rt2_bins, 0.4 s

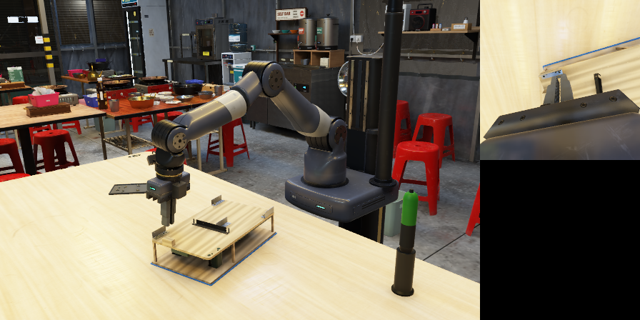R 689 24 866, 5 -12 -99, -95 -30 -1, 6. Base. Camera 1184 949 1332, -60 -75 -29, -78 63 -3

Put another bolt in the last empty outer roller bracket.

0 128 128 125 128 128 128 255 128 128 128
